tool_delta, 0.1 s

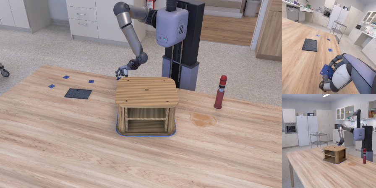R -121 813 1360, -32 89 -32, -71 0 70, 18, tips 13 19 90, 14 61 92, 5 38 53, -9 36 47. Base. Camera 912, 0 56 83, 100 -1 0

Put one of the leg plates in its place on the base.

R532485457514500472485t500505498i501495498m500499501r500499500 B500500500
